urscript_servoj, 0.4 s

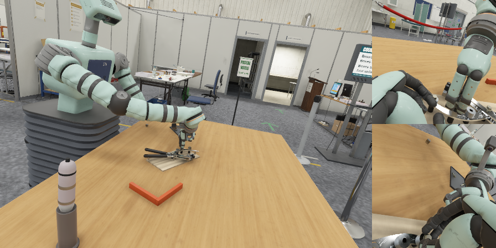R joints 75 19 -45 42 123 -99 -53, 580 -36 50, -1 0 -100, -35 94 0, 6, tips 13 30 105, 20 48 106, 5 49 106. L joints 38 12 -9 76 87 -67 30, 574 17 55, -22 -84 -50, -97 26 0, 5, tips 15 -27 90, 15 -52 92, 5 -36 62. Torso joints 205. Base. Camera 739 -945 449, -16 94 -30, 97 21 14
servoj([1.3007, 0.3330, -0.7808, 0.7297, 2.1405, -1.7320, -0.9249]) # right
rq_move(235) # right
set_thumb([0.013, 0.030, 0.105]) # right
set_index([0.020, 0.048, 0.106]) # right
set_middle([0.005, 0.049, 0.106]) # right
servoj([0.6676, 0.2025, -0.1576, 1.3261, 1.5201, -1.1648, 0.5309]) # left
rq_move(240) # left
set_thumb([0.015, -0.027, 0.090]) # left
set_index([0.015, -0.052, 0.092]) # left
set_middle([0.005, -0.036, 0.062]) # left
set_torso([0.205])
set_base([0.000, 0.000, 0.0000])

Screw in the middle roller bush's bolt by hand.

servoj([1.2307, 0.4144, -0.7969, 0.9384, 2.0292, -1.5568, -0.7262]) # right
rq_move(255) # right
set_thumb([0.013, 0.035, 0.104]) # right
set_index([0.020, 0.045, 0.105]) # right
set_middle([0.005, 0.048, 0.105]) # right
servoj([0.6674, 0.2025, -0.1579, 1.3271, 1.5195, -1.1648, 0.5318]) # left
rq_move(242) # left
set_middle([0.005, -0.037, 0.062]) # left
set_base([0.000, 0.000, -0.0003])
